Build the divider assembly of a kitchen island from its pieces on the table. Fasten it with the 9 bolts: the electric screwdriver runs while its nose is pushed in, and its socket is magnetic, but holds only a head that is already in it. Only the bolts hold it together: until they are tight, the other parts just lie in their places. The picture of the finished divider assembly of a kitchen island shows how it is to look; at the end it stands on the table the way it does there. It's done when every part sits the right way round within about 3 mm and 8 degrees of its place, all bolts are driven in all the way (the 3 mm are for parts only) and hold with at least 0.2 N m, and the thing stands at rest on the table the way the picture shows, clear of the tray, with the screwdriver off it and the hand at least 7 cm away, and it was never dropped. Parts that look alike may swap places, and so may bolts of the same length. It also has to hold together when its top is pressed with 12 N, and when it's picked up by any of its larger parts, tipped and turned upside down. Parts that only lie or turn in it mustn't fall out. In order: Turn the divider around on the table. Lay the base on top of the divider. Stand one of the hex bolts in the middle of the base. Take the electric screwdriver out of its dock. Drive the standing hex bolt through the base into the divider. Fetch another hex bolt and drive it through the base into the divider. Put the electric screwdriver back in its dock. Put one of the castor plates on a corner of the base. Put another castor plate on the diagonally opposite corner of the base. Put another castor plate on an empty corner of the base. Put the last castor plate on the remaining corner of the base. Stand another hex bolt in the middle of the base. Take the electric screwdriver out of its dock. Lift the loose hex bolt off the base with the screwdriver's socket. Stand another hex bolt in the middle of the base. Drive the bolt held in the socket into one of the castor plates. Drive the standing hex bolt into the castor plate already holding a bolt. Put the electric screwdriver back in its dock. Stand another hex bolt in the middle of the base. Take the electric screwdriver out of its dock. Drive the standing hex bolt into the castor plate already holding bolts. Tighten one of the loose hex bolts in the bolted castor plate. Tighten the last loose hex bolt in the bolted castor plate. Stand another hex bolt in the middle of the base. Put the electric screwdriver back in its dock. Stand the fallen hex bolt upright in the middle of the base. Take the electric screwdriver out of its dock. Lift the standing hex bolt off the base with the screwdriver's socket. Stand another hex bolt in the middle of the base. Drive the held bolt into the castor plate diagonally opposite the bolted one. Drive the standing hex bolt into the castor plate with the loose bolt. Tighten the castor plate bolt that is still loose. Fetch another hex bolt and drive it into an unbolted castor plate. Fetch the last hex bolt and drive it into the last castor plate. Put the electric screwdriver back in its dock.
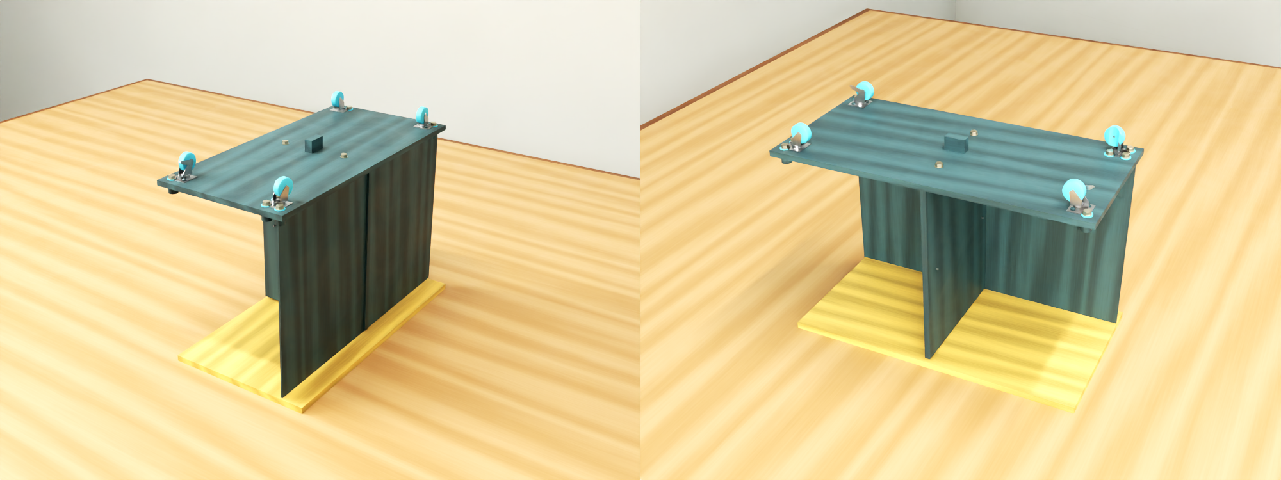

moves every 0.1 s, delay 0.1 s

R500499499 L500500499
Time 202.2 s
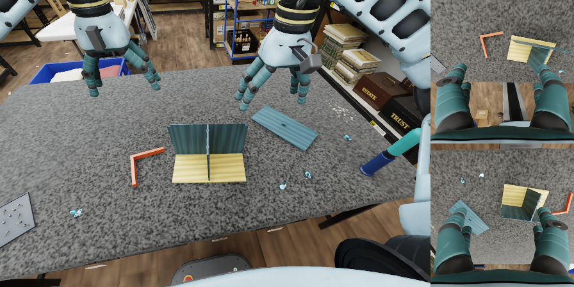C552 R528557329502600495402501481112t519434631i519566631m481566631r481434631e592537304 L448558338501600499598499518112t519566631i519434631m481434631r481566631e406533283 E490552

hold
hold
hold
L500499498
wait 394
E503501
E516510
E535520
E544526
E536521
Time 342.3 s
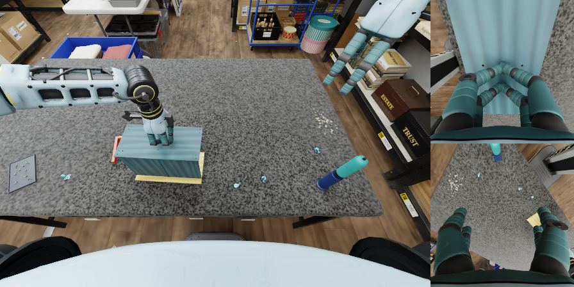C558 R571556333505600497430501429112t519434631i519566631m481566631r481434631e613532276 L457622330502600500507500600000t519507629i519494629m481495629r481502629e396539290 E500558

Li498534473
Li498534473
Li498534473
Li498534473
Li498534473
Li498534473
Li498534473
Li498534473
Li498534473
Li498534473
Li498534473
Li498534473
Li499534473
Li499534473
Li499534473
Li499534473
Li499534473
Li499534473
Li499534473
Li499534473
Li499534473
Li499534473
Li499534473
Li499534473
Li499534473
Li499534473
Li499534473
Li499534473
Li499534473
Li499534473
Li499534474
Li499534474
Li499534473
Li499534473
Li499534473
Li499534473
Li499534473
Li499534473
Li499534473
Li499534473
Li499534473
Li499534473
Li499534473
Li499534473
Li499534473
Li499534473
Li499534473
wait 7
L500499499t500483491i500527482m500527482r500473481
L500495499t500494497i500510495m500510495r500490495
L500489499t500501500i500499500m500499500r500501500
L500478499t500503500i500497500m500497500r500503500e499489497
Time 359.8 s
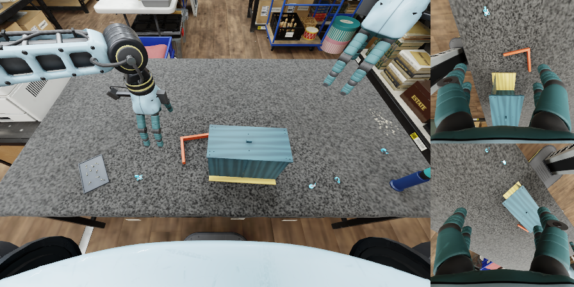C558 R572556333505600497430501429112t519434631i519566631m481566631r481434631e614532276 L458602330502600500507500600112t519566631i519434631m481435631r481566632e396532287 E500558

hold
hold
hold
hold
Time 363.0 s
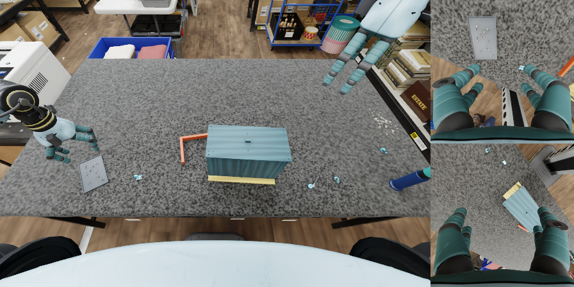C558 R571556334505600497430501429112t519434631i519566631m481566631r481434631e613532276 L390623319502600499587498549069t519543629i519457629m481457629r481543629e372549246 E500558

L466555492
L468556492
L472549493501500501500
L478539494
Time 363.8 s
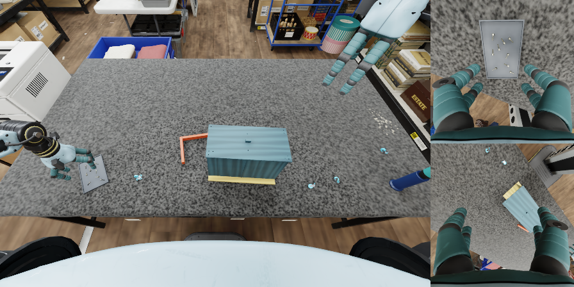C558 R571556334505600497430501429112t519434631i519566631m481566631r481434631e613532276 L374649315502600499587499549070t519543629i519457629m481457629r481543629e373552249 E500558

hold
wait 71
L504504499t500492490i500514484m500514484r500486484
L509514499t500485483i500515483m500515483r500485483
L513520500499493500500i500513484m500513484r500487484
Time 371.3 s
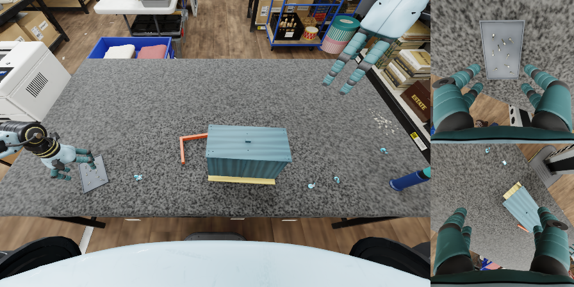C558 R571556334505600497430501429112t519434631i519566631m481566631r481434631e613532276 L374650316502600500587499549066t519541628i519459628m481459628r481541628e372552250 E500558

L515521500498481499500t500491488i500508489m500508489r500492489
L515518500497469497500t500492494i500508494m500508494r500492494
L514514500497461496500t500492496i500508496m500508496r500492496
L513511500497457496500t500490498i500509498m500509498r500490498
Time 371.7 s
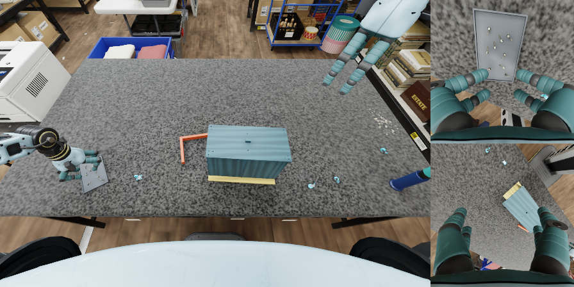C558 R571556334505600497430501429112t519434631i519566631m481566631r481434631e613532276 L378656316503600498578499562035t519526611i519474611m481474611r481526611e374553254 E500558

L512510500497454495500t500489499i500511499m500511499r500489499
L511510500497454495500t500496498i500506497m500506497r500495497
L511509499498453494500t500492495i500513492m500513492r500488493
L511510499498456494500t500488491i500518485m500518485r500482486
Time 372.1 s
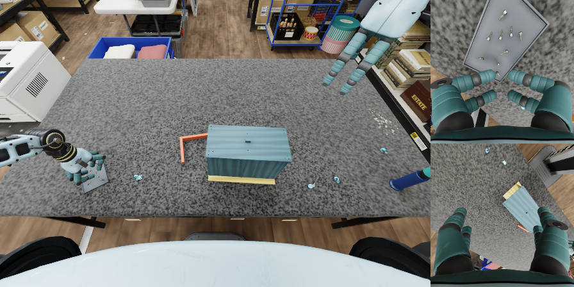C558 R571556334505600497430501429112t519434631i519566631m481566631r481434631e613532276 L382660316509600497540499592014t519514609i519485609m481485609r481515608e374555257 E500558

L510512499499459494500i500516488m500516488r500484488
L508515499500468496500t500492496i500510495m500510495r500490495
L505519499t500505505i500492509m500493508r500507508
L503519499500491499500
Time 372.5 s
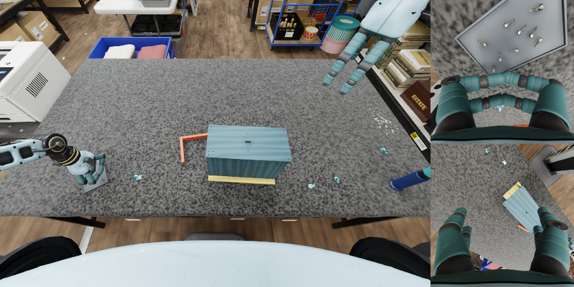C558 R571556334505600497430501429112t519434631i519566631m481566631r481434631e613532276 L385664316516599501495499600000t519507604i519496600m481495601r481505602e375556258 E500558

Li500492507
L501506500r500503502
hold
hold
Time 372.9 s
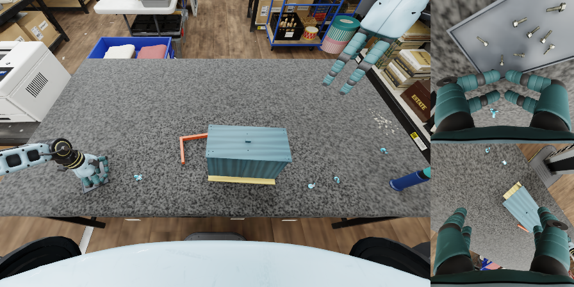C558 R571556334505600497430501429112t519434631i519566631m481566631r481434631e613532276 L386669316516599502487500599007t519512609i519489608m481489609r481512609e376558260 E500558

hold
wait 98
L499500499
L497502498501500499500
L496504497501500498500
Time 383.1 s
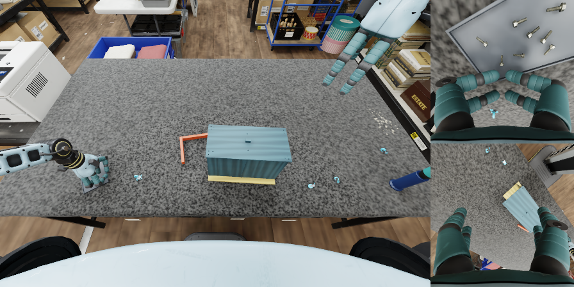C558 R571556334505600497430501429112t519434631i519566631m481566631r481434631e613532276 L386669316516599503487500599007t519512609i519488609m481488609r481512609e376558260 E500558

L497506497501499497500
L499507498501500497500
L500507499501500497500
L501505499501500497500
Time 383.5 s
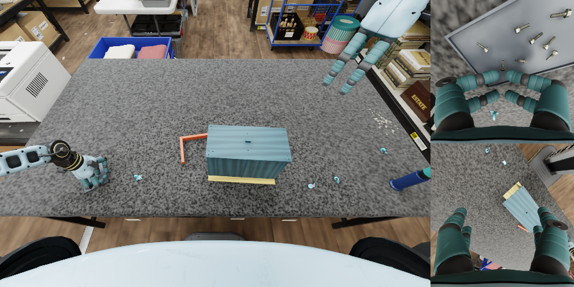C558 R571556334505600497430501429112t519434631i519566631m481566631r481434631e613532276 L385671316519598503487499599007t519512609i519488609m481488609r481512609e376559260 E500558

hold
hold
hold
Li500499501
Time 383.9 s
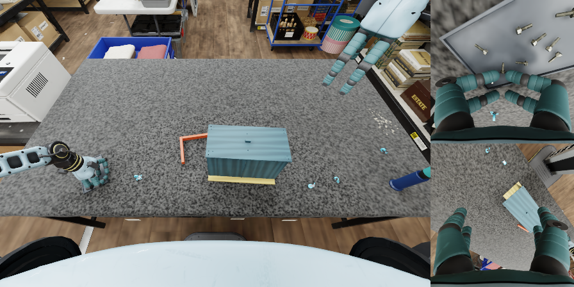C558 R571556334505600497430501429112t519434631i519566631m481566631r481434631e613532276 L385672316521598504487499599007t519512608i519489608m481488609r481512609e376560261 E500558

hold
Lt500501501
hold
Li500499502
Lt500501502
hold
Li500498502
hold
hold
Lt500502501
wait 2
Lt500502502i500497502
L500501499499500500500
L500500499494501499500
L500499500488502498500
L500499500484503498500i500498502
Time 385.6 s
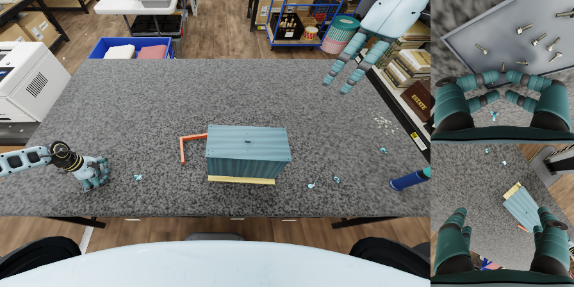C558 R571556334505600497430501429112t519434631i519566631m481566631r481434631e613532276 L385672316521598503487500599008t518512609i519488609m481488609r481512609e376560262 E500558

L500499501481504497500
L500498500480504497500i500501500
L500497500481504497500i500502499
L501498500486503498500
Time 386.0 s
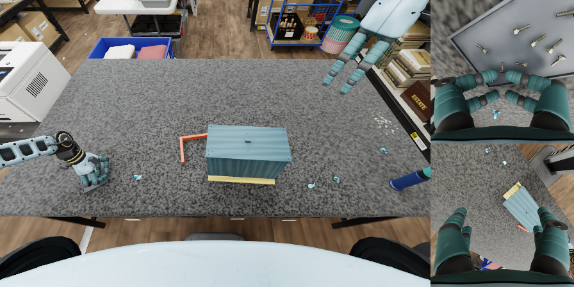C558 R571556334505600497430501429112t519434631i519566631m481566631r481434631e613532276 L385671315524596484491519598009t518512609i519486611m481488609r481512609e381563270 E500558

hold
L501499499496501500500i500501499
L501499499
hold
